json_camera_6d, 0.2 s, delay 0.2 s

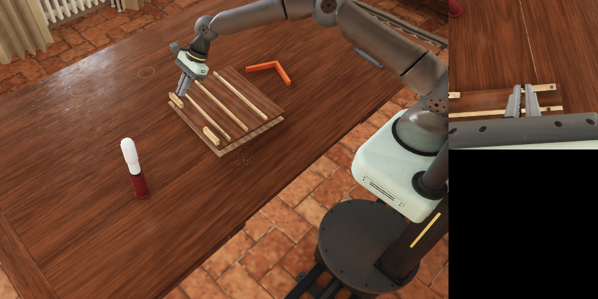R -143 -193 1270, -41 79 46, -60 -61 52, 6. Base. Camera 963, 0 -63 -77
{"arm": {"position": [-0.143, -0.193, 1.270], "rotation": [-0.691, 0.061, -0.720, -0.597, -0.610, 0.521], "gripper": 0.006}, "base": [0.000, 0.000, 0.000]}

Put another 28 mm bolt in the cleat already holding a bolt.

{"arm": {"position": [-0.142, -0.190, 1.275], "rotation": [-0.692, 0.059, -0.720, -0.595, -0.611, 0.522], "gripper": 0.000}, "base": [0.000, 0.000, 0.000]}
